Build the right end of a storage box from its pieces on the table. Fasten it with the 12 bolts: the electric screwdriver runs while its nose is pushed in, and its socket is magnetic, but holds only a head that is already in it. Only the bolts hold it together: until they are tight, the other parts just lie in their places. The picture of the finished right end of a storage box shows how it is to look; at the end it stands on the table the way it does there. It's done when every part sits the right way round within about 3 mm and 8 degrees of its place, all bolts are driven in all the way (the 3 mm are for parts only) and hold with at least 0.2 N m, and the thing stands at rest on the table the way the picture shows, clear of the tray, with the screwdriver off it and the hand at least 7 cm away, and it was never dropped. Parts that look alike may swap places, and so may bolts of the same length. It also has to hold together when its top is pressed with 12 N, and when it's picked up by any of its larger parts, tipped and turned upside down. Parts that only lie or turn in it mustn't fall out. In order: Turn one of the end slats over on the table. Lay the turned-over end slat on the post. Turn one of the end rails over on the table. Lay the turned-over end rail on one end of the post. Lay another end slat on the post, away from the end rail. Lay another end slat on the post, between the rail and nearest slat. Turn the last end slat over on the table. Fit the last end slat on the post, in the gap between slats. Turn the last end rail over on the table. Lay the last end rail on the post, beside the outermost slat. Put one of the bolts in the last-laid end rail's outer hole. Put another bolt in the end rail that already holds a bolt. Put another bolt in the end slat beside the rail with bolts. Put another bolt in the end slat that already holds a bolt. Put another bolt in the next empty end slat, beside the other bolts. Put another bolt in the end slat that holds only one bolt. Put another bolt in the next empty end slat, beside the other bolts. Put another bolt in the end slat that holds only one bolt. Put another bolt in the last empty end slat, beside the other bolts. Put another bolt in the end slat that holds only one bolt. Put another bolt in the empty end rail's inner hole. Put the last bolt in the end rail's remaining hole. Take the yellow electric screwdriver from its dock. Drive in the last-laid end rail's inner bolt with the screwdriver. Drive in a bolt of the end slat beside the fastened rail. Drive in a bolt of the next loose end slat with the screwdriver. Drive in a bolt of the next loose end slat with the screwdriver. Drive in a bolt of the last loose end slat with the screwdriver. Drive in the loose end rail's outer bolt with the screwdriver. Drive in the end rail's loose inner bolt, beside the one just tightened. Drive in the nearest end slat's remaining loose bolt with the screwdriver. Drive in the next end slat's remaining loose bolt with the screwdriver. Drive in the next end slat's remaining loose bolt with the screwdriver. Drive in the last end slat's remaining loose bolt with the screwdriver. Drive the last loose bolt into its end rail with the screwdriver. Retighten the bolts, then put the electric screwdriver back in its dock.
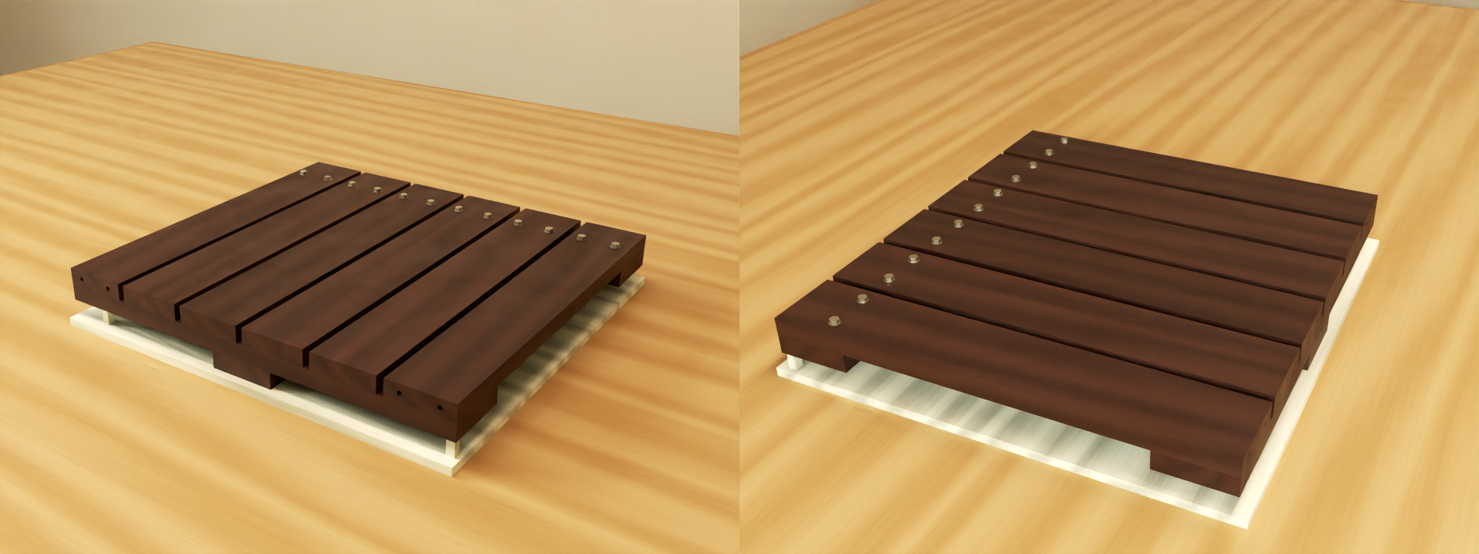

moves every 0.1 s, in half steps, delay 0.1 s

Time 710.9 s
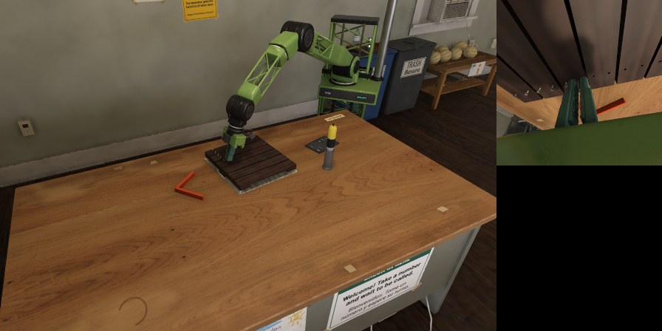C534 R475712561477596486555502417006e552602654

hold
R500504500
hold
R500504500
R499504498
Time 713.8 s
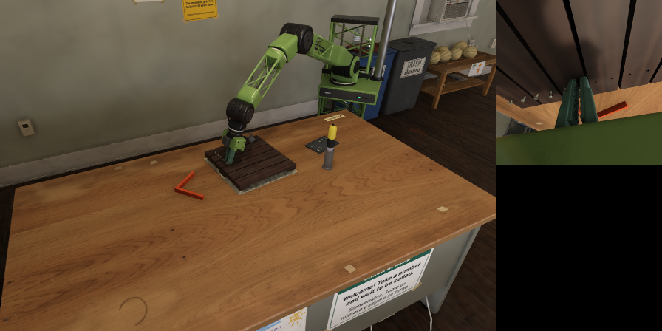C534 R475716561476596486555502417006e551604654

hold
hold
hold
hold
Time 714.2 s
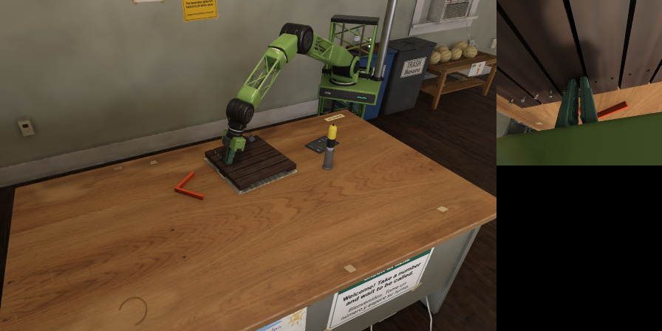C534 R475716561477596486555502417006e551604654

hold
hold
hold
hold
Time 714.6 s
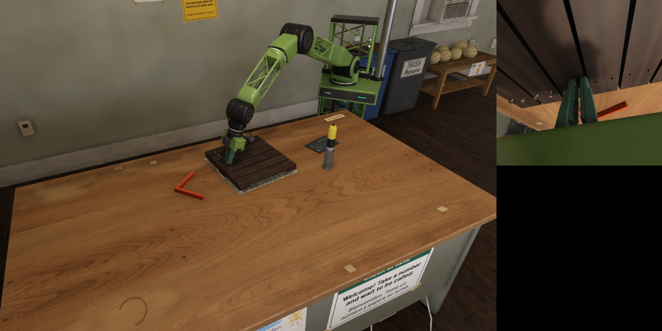C534 R475716561477596486555502417006e551604654

hold
hold
hold
hold
hold
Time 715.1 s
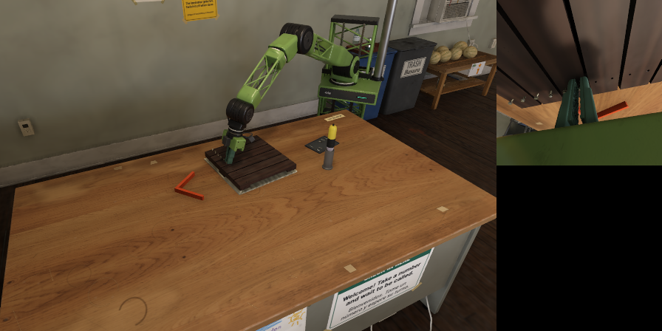C534 R475716561477596486555502417006e551604654

hold
hold
hold
hold
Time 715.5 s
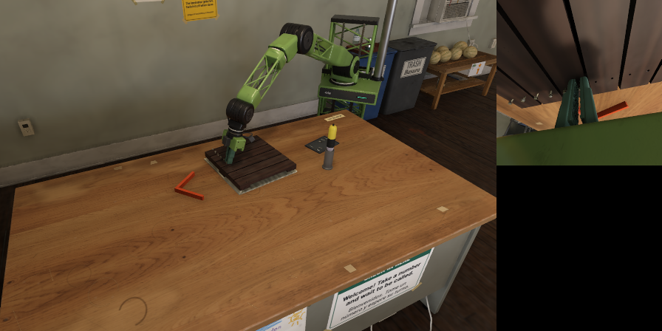C534 R475716561477596486555502417006e551604654

hold
hold
hold
hold
hold
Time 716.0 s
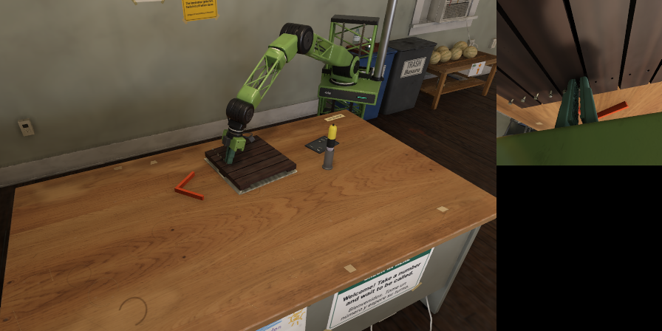C534 R475716561477596486555502417006e551604654

hold
hold
hold
hold
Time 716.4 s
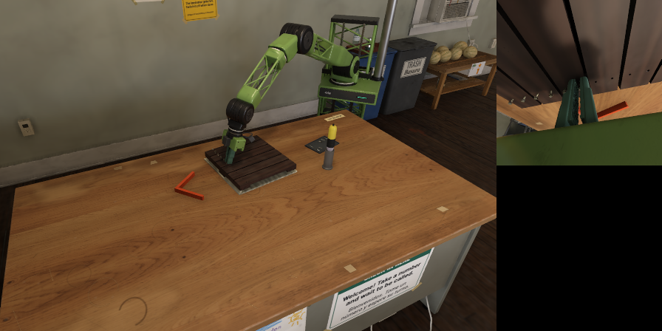C534 R475716561477596486555502417006e551604654

hold
hold
hold
hold
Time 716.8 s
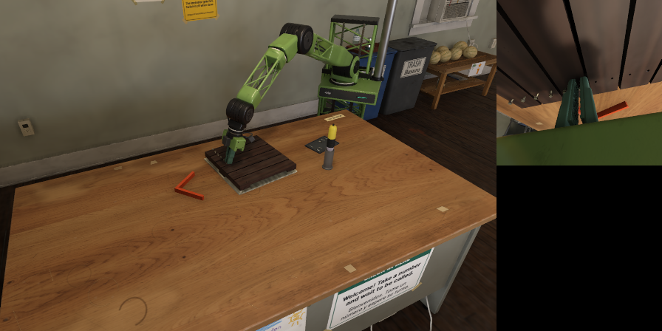C534 R475716561477596486555502417006e551604654

hold
hold
hold
hold
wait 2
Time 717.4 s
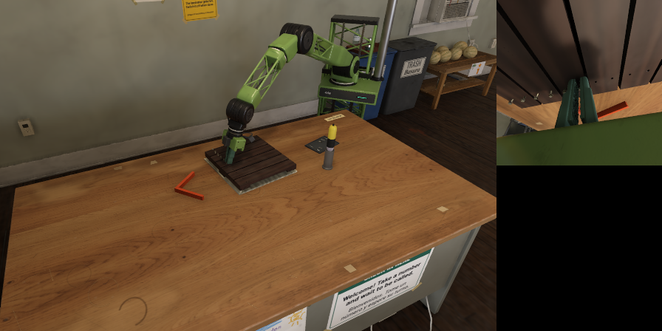C534 R475716561477596486555502417006e551604654

hold
hold
hold
hold
hold
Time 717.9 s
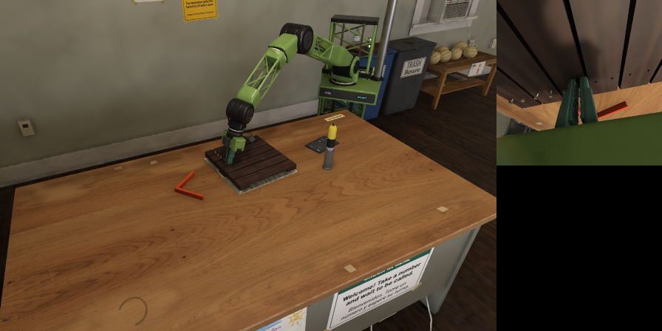C534 R475716561477596486555502417006e551604654

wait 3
R500500500500500500514
R500500500500500500507
hold
hold
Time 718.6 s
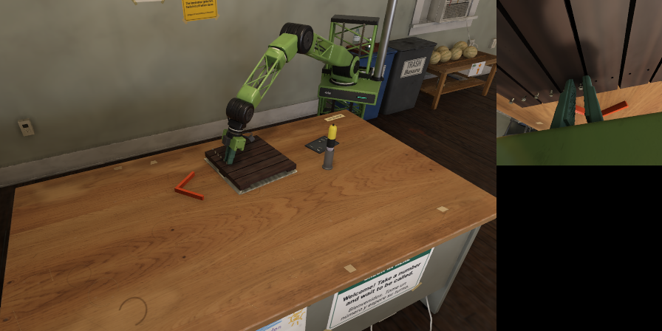C534 R475715561476596486555502417020e551604654

R500502500
hold
R500496500
R499476498
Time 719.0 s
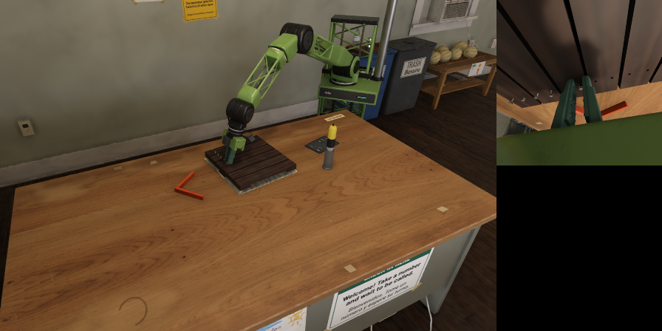C534 R475715561477596486555502417013e551604654

R502452499502498499500
R512426504503494498500
R523412508504492495504
R532406514507488493500
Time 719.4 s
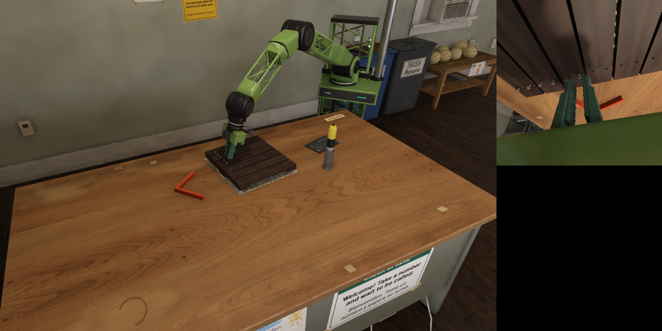C534 R476706561478597487557502418013e553599656

R537408518509484489500
R541410520509484489500
R542408522509484489500
R549412524511482487500
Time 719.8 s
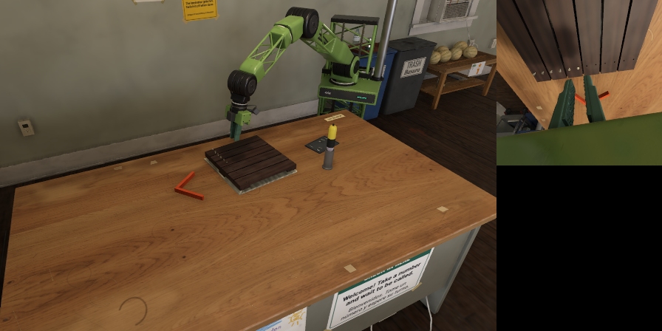C534 R484685565485598490565502424017e557587660

R552416529512480486500
R559420534517476486500
R565428537518474485505
R570432541521472485500
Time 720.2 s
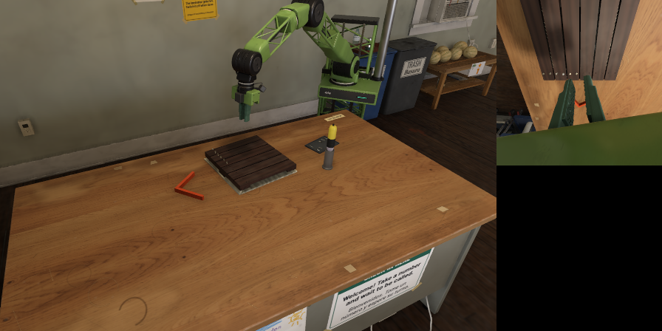C534 R495667571495600498576502436017e563577665

R574436546524468485504
R579444549526466484500
R583452554528466485500
R585460558531464488500
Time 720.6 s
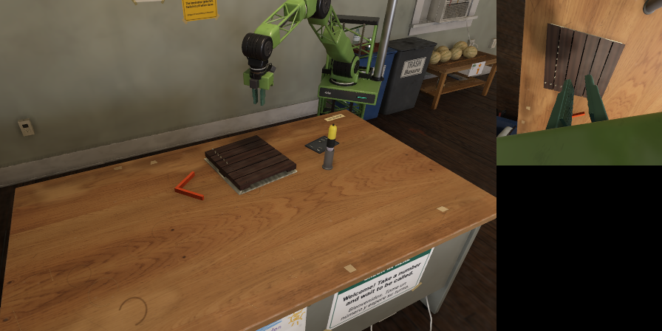C534 R511653581504599514590502456021e570569667

R586470556532462490504
R586480559535462490500
R586494559536460492500
R586508556537460496500
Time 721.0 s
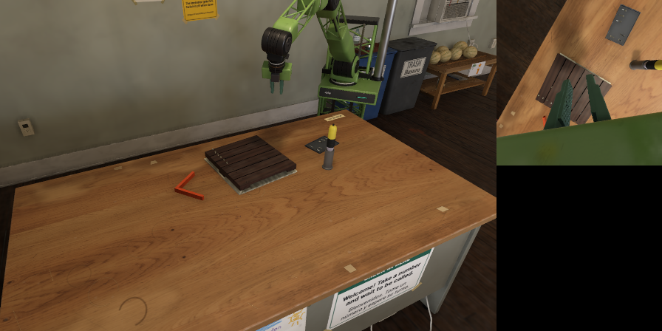C534 R530645593505592538598502483026e581561668

R584518556534462500503
R579530552533464501500
R573538548531464502500
R570550544531466505500
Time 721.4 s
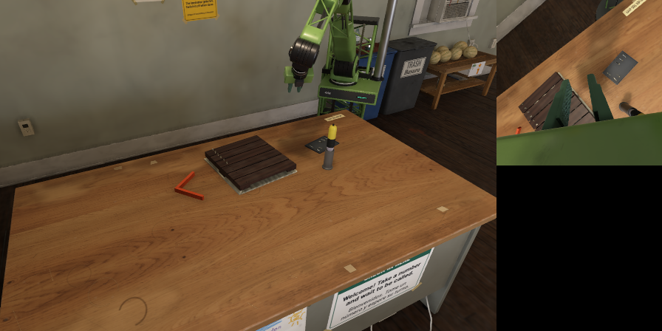C534 R548649606491580559599502512028e595555667

R566558541527468508503
R560564541525470507500
R558568537523472508500
R552574532521474509500
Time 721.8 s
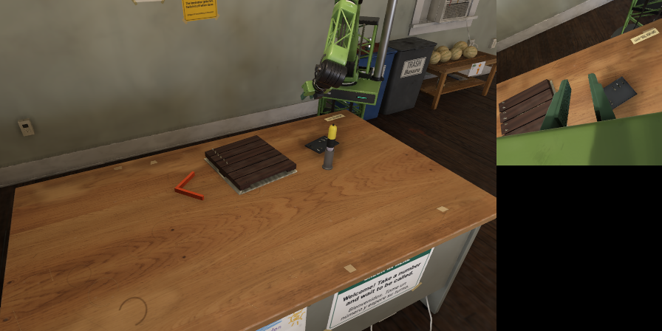C534 R562661615472566570593501537031e608555662

R548578527519476509500
R541582523516480508500
R537586518513482508503
R532588514512484506500
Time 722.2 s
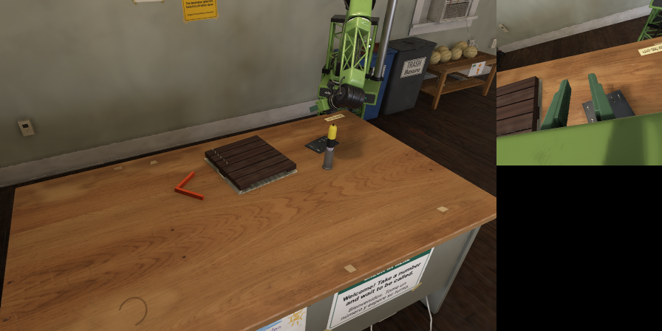C534 R573678621454553572585501553031e618561654

R532588514510484507500
R532588514510484507500
R534588513509486506500
R530582508508488504500
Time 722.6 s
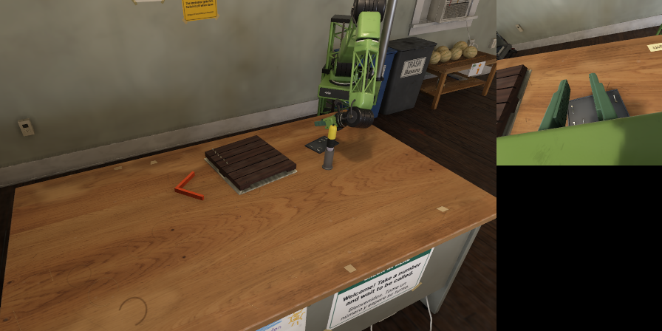C534 R580697624443544569577501564034e625573643

R524572503505492504504
R516556498
R508538497500498500500
R505518497500498500497
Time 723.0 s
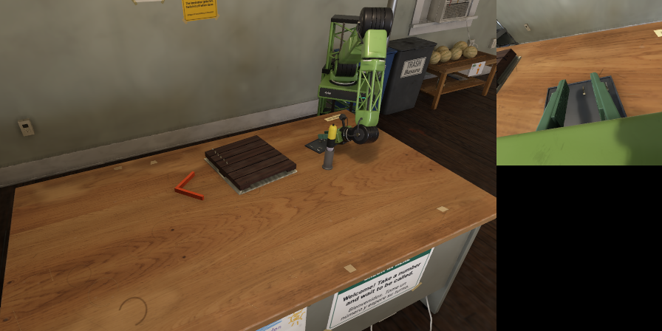C534 R585713625437539568573500568038e630585634

hold
hold
hold
hold
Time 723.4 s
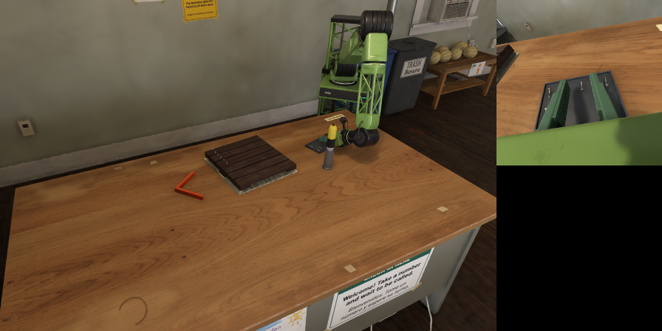C534 R586715625437539567573500569035e630587633

hold
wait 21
R498500501500500500494
R497504502
R495506503500500500495
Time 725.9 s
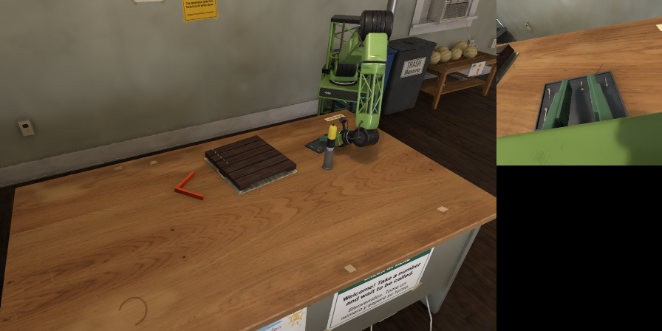C534 R586715625437539567573500569030e630587633

R496508505
R495506506500500500493
R495506506
R495508506500498500497
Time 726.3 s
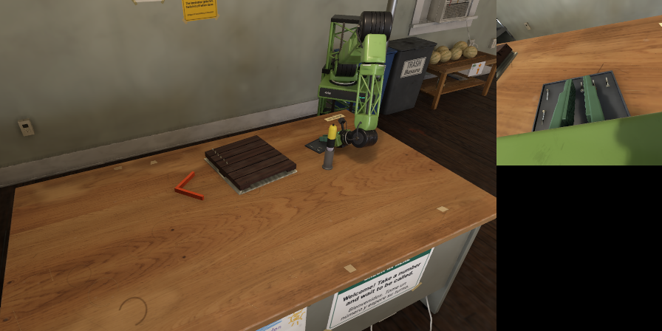C534 R584717626437539567573500569017e629588632

R496508505
R498508504
R500510503
R500512500
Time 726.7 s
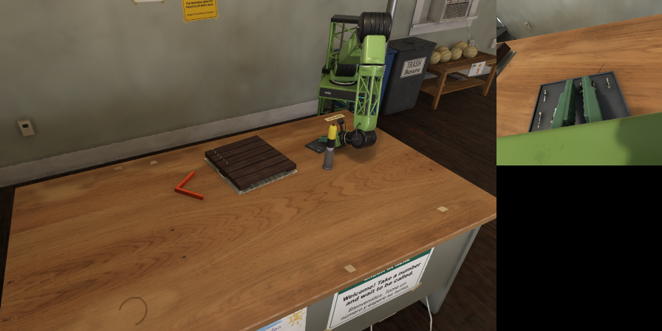C534 R584719627436539566572500569013e629589632

R500510500
R500508500
R500508500
R500508500
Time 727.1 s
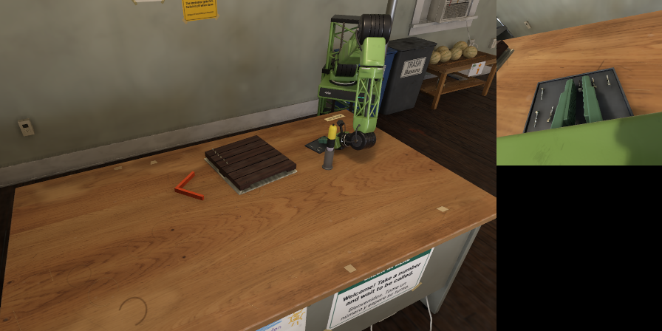C534 R584721627436539566572500569013e629590631

R500500500
hold
hold
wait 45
R500500500500500500487
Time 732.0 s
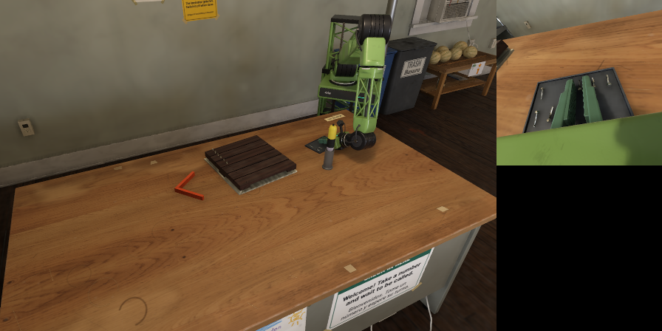C534 R584721627436539566572500569013e629591631

hold
R499502498
hold
hold
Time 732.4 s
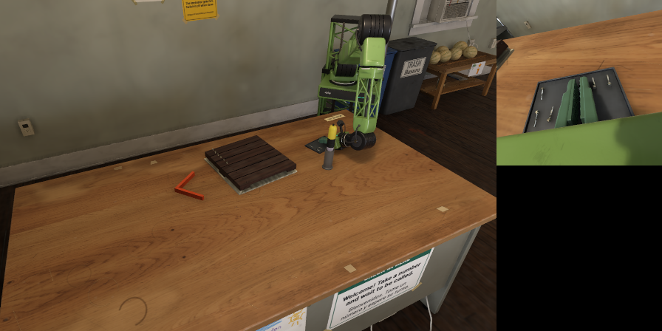C534 R584721627436539566572500569006e629591631

R500488500
R500466500
R497438500499504498500
R493418497496508498500
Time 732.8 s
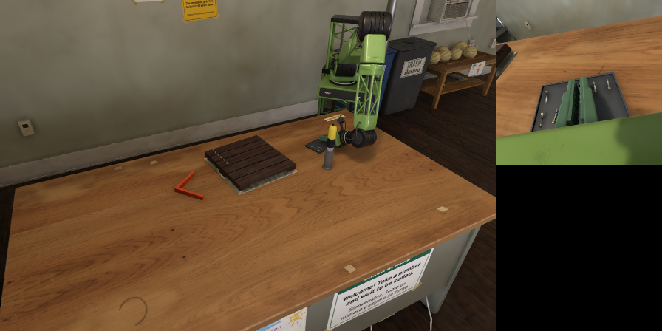C534 R584716627436539567572500569006e629588633

R485410493494512495500
R478408486493516493500
R473408482491518494500
R472408481490520493500
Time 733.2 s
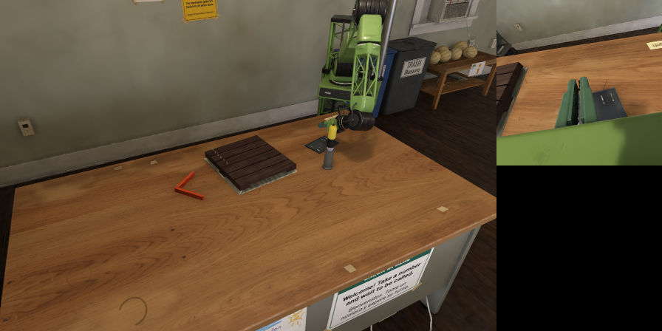C534 R580696625445545570579500561006e625573643

R472408481490522493500
R468410483488524494500
R463414479487526492500
R460420474485528493500
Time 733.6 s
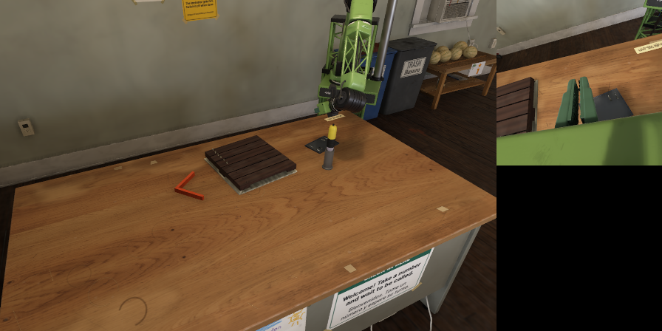C534 R573676621460555574588501547006e617562653

R455426468483530493500
R452428463480534492500
R447432457477538495500
R444438452476540497500
